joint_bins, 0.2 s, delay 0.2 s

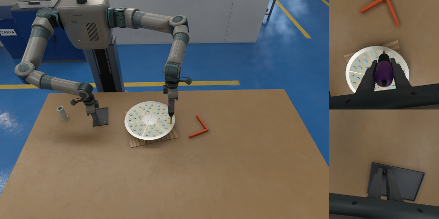R joints 75 8 -96 86 76 -81 -21, 577 59 15, 0 1 -100, -98 -19 0, 11. L joints 106 57 -115 75 102 -81 -71, 653 530 199, 0 0 -100, 100 8 0, 35. Torso joints 691. Base. Camera 1496 467 1109, -67 2 -74, 3 100 0

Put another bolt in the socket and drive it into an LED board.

128 128 128 128 128 128 128 22 128 128 128 128 128 128 129 0 128 128 128 128
